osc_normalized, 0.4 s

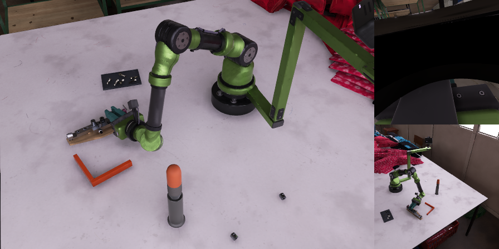R 440 -33 55, 38 -92 -14, 93 38 0, 14. Camera 510 875 858, -25 -67 -70, -93 35 -1

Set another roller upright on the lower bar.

[0.009, -0.005, -0.048, -0.018, -0.008, 0.000, 0.75]
